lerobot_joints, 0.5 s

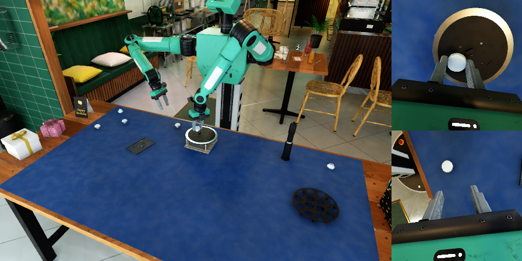R joints 85 84 -110 136 -94 57 -32, 354 -298 155, 0 35 -94, 99 -15 -6, 52. L joints 120 -6 -147 109 -60 22 -48, 471 -14 130, 0 -12 -99, -80 60 -7, 36. Torso joints 674. Base. Camera 1598 478 915, -76 -34 -55, -40 91 0
{"right_j1.pos": 85.2, "right_j2.pos": 83.8, "right_j3.pos": -109.6, "right_j4.pos": 135.6, "right_j5.pos": -94.4, "right_j6.pos": 57.4, "right_j7.pos": -31.8, "right_grip.pos": 47, "left_j1.pos": 119.5, "left_j2.pos": -5.8, "left_j3.pos": -146.8, "left_j4.pos": 108.5, "left_j5.pos": -59.6, "left_j6.pos": 22.3, "left_j7.pos": -48.2, "left_grip.pos": 32, "t1.pos": 674.5, "forward.pos": 0.0, "left.pos": 0.0, "turn_left.pos": 0.0}

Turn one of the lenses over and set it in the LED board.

{"right_j1.pos": 89.0, "right_j2.pos": 74.9, "right_j3.pos": -117.7, "right_j4.pos": 141.0, "right_j5.pos": -112.1, "right_j6.pos": 70.1, "right_j7.pos": -28.7, "right_grip.pos": 47, "left_j1.pos": 118.3, "left_j2.pos": -8.5, "left_j3.pos": -146.5, "left_j4.pos": 106.1, "left_j5.pos": -60.7, "left_j6.pos": 29.1, "left_j7.pos": -48.3, "left_grip.pos": 0, "t1.pos": 670.8, "forward.pos": 0.0, "left.pos": 0.0, "turn_left.pos": 0.0}
